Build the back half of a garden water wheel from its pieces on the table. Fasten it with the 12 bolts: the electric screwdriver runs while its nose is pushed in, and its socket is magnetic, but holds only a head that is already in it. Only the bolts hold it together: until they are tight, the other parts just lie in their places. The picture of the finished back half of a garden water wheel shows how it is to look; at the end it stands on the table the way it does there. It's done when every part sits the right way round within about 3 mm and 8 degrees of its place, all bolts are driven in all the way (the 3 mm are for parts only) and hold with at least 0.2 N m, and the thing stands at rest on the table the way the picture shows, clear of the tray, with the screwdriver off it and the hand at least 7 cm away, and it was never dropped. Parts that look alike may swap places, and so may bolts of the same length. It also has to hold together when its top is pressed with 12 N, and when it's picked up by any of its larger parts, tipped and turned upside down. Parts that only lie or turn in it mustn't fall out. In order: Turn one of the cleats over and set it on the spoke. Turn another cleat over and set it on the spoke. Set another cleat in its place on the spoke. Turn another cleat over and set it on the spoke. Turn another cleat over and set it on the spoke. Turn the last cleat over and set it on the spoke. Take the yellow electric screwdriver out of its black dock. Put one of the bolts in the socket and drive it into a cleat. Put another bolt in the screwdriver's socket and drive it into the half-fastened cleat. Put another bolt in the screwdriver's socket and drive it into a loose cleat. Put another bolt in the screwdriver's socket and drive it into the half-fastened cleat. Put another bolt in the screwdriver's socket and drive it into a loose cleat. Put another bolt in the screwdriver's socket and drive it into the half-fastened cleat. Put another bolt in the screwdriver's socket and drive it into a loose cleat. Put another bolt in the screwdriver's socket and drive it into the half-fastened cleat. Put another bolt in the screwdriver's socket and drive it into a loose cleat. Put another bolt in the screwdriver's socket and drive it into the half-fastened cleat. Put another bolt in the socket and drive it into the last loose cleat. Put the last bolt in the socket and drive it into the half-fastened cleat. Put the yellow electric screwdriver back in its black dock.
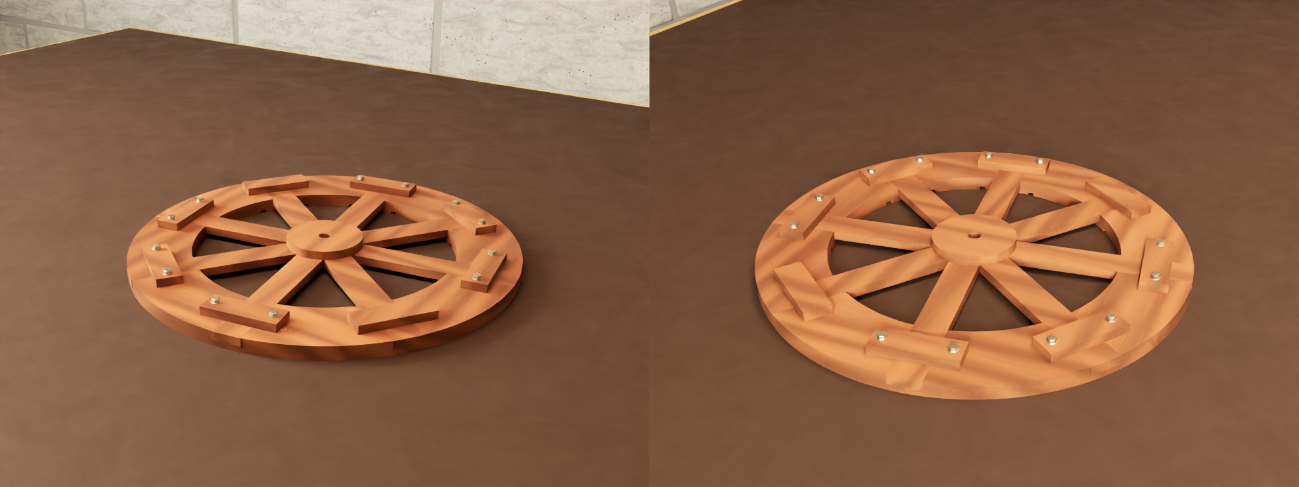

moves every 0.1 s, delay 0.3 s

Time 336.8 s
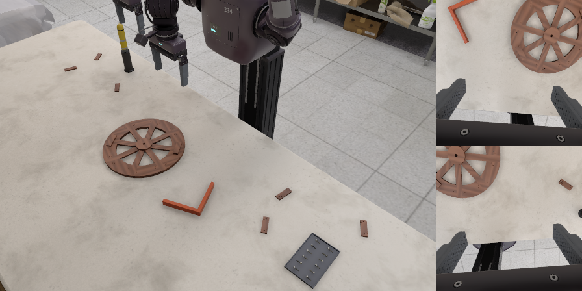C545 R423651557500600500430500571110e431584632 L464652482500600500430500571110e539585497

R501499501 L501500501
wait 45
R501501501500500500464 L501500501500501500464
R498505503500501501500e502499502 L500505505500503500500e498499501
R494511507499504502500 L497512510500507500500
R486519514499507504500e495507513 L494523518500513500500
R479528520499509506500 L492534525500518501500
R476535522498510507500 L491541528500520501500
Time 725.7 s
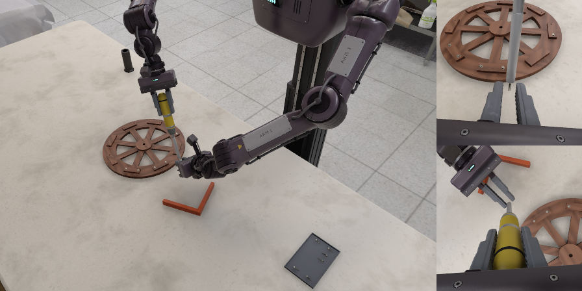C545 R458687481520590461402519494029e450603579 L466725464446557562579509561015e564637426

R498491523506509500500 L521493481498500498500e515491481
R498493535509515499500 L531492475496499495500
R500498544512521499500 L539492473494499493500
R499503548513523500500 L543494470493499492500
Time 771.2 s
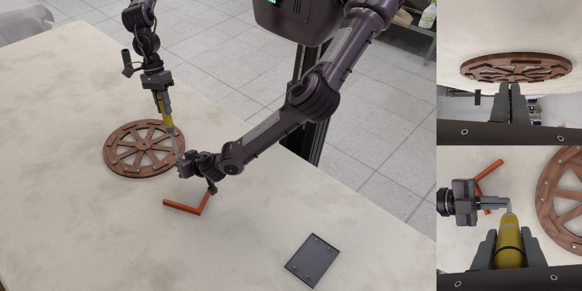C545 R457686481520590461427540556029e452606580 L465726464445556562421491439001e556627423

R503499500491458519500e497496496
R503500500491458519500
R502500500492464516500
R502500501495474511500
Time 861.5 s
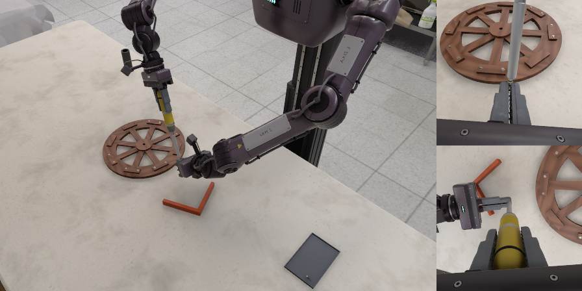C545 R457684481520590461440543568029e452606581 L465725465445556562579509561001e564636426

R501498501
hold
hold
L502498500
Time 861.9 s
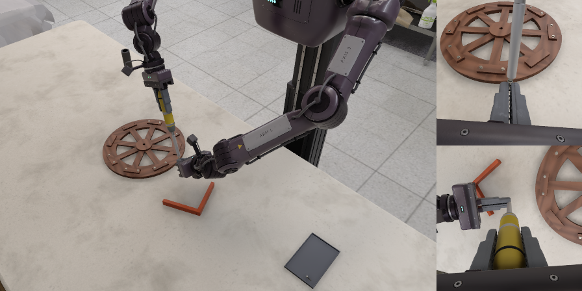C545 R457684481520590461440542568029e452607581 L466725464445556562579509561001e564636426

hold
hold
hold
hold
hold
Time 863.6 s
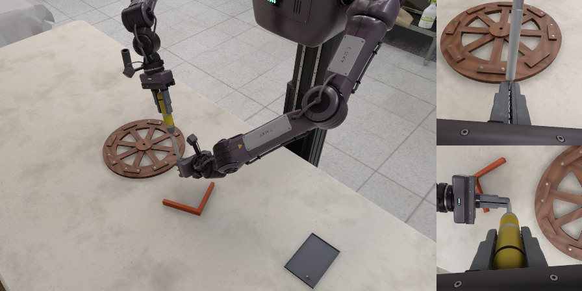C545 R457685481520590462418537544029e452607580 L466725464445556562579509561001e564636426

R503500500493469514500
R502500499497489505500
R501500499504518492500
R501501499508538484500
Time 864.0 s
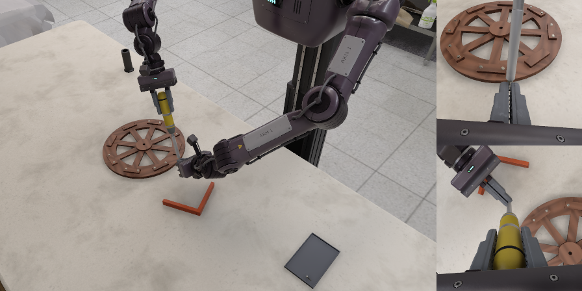C545 R458686481519590461402514484029e451605580 L466725464446557562579509561001e564636426

R501501499509544481500
R501501500510546480500
R501501500510546480500
R501501500509541483500
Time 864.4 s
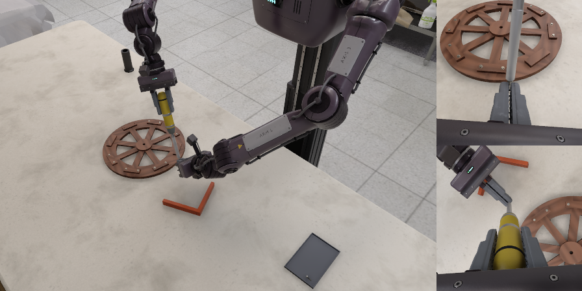C545 R457686481519590461405527515029e452606580 L466725464446557562579509561001e564636426

R502500500507532487500
R502500500504520492500
R502500499502509496500
hold
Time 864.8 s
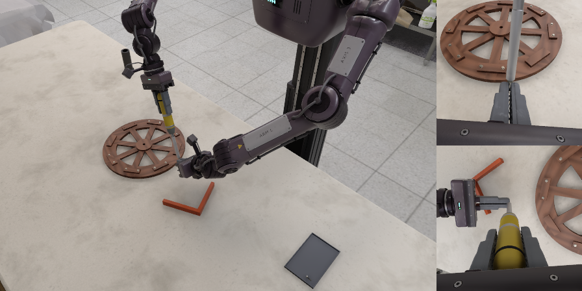C545 R457686481520590462442542570029e452608580 L466725464446557562579509561001e564636426

hold
hold
R503500500499499501500
R502499500497493504500e499497498
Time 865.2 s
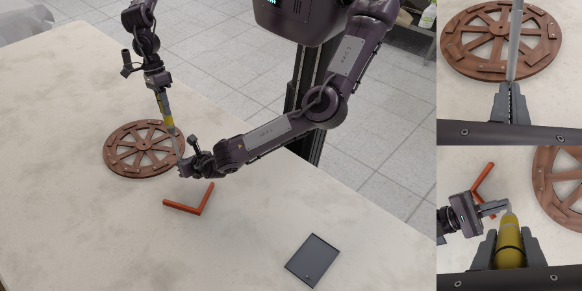C545 R457686481520590462454543578029e452608579 L466725464446557562579509561001e564636426

R502498500496484507500
R502498500494474511500
R502498500492467515500
R502498500492464516500
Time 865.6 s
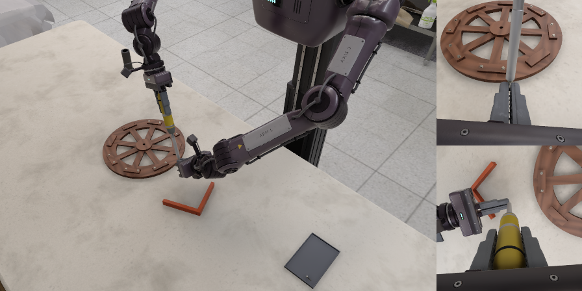C545 R457685481520590462443543570029e452607580 L466725464445556562579509561001e564636426

R502498500493465516500
R502499500495477510500
hold
R501498500500499501500
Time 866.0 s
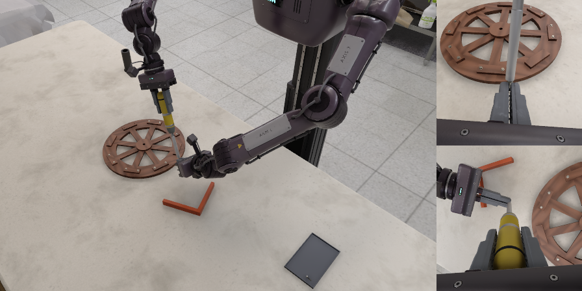C545 R457685481520590461408531526029e452606580 L465725465445556562579509561001e564636426

hold
hold
R501499501500502500500
R501498501502511496500
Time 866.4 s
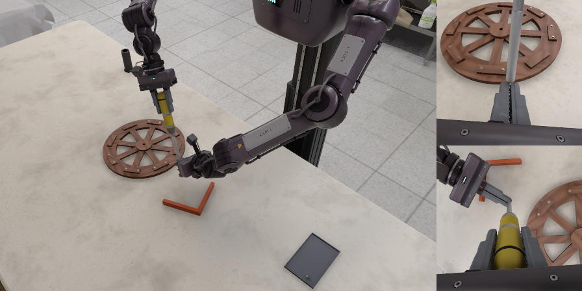C545 R457685481520590461406528518029e452606580 L465725465445556562579509561001e564636426

R501498501505522491500
R502498500507532486500
R502499500508539483500
R502500501509541482500e499502498
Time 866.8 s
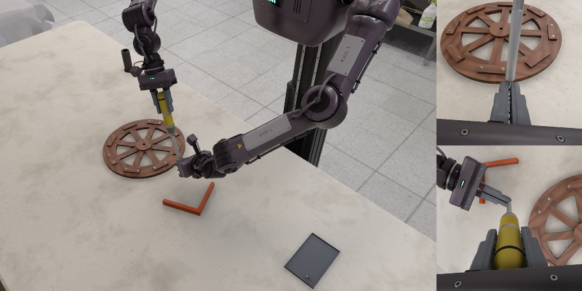C545 R457685481519590462413534535029e452606580 L466725464445556562579509561001e564636426

R501499501508537484500 Le495498501
R501499500505521491500
R502500500501507497500
hold
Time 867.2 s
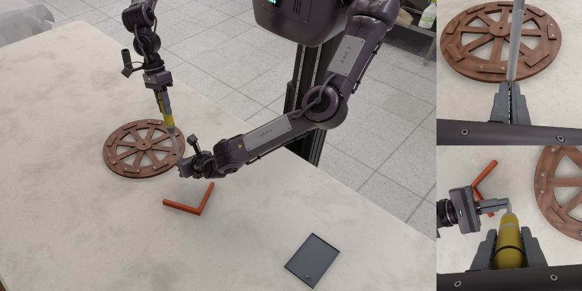C545 R457685481520590462457543580029e452607580 L466725464445556562579509561001e564636426

L501498501
hold
hold
hold
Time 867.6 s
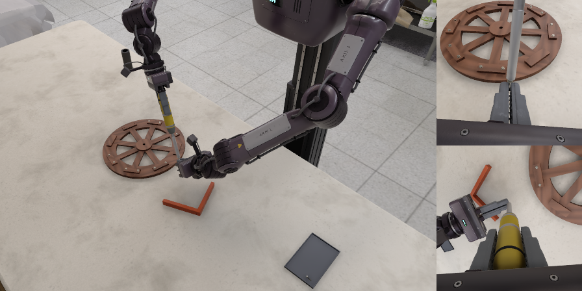C545 R457686481520590461464543583029e452607580 L466725464445556562579509561001e564635426

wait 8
R502498499
hold
R502498498499495502500
R502498498497485507500
R502499499494474511500
R502500500492465515500
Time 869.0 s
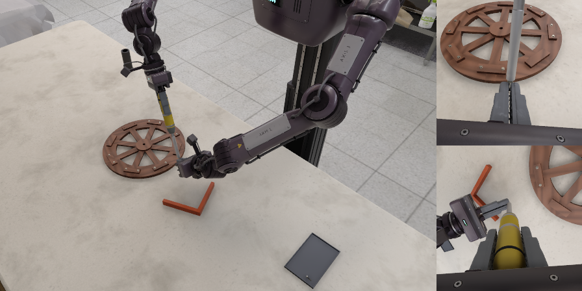C545 R457685481520590462463543582029e452607580 L466725464445556562579509561001e564635426

R502500500491459518500
R503500500490457519500
R503500500491461517500
R503500499493468514500
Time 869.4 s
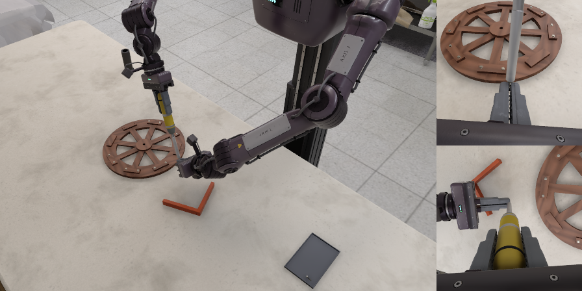C545 R457686480520590462424539553029e452606579 L466725464445556562579509561001e564635426

R502499499497486506500
R501500500503515493500
R501500500508537484500
R501500501509544481500
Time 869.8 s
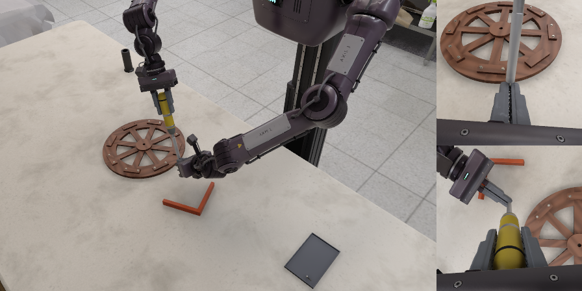C545 R458686480519590462402522503029e451606579 L466725464445556562579509561001e564635426

R501500501509545481500
R501500501510545481500
R502500500509541482500e499504496
R502500499507532486500
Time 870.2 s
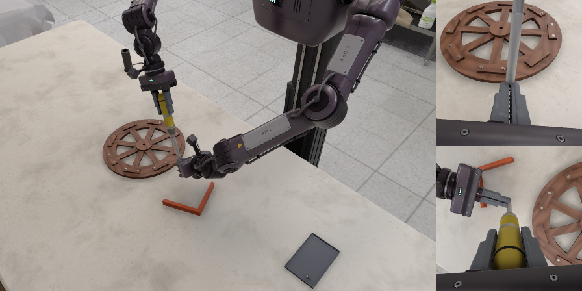C545 R457686480520590461425539553029e452608580 L466725464445556562579509561001e564635426

R502499499505521491500
R502499500502510496500
hold
hold
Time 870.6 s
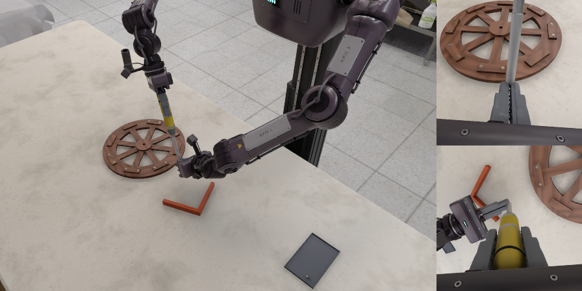C545 R457686480520590462474542587029e452609579 L466725464445556562579509561001e564636425

hold
R502500499500499501500
R502499499498493503500
R501499500496484507500
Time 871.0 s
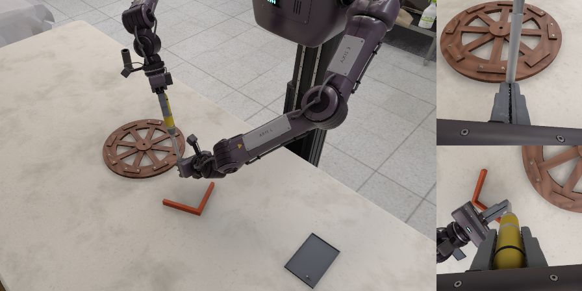C545 R457686481520590462480542588029e453609580 L466725464446556562579509561001e564636425

R501498500494474511500
R501498500493467514500
R502499500492464516500
R502499499492465516500
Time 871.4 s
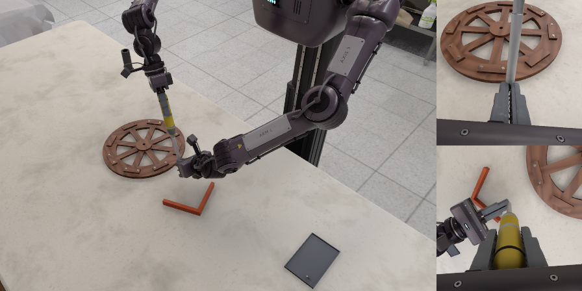C545 R457686480520590462462543582029e452608580 L466725464445556562579509561001e564636425

R502499499495476511500
hold
R502499500499498501500
hold
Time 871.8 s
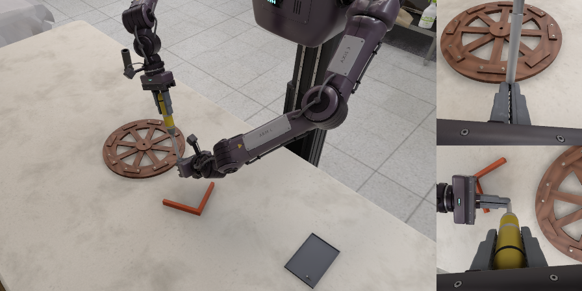C545 R457686480520590462419537546029e452607579 L466725464445556562579509561001e564636425

hold
hold
hold
hold
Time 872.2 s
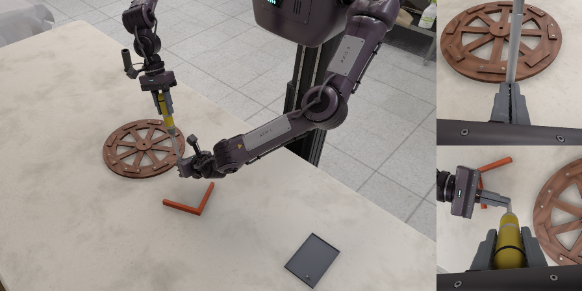C545 R457686480520590462417536542029e452607579 L466725464445556562579509561001e564636425

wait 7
L502499501500500500514
L502499500500500500509
L501499500
hold
R501497501 L502499500
R500494502500501500500 L505498497
